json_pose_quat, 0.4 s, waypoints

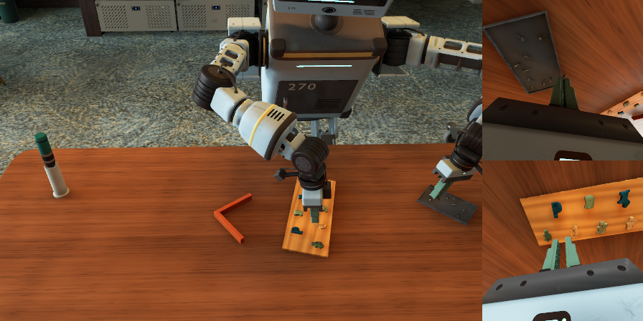R 582 -67 79, 1 16 -99, -98 18 2, 12. L 480 309 55, -2 -24 -97, 37 -90 22, 2. Base. Camera 1353 -278 893, -78 1 -63, 2 100 0
{"right": {"position": [0.582, -0.067, 0.079], "rotation": [0.054, -0.638, 0.766, 0.060], "gripper": 0.012}, "left": {"position": [0.480, 0.309, 0.055], "rotation": [0.118, 0.975, 0.185, -0.035], "gripper": 0.002}, "base": [0.000, 0.000, 0.000]}

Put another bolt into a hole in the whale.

{"right": {"position": [0.559, -0.067, 0.088], "rotation": [0.086, -0.650, 0.749, 0.096]}, "left": {"position": [0.481, 0.249, 0.061], "rotation": [0.179, 0.983, -0.036, -0.002], "gripper": 0.000}}
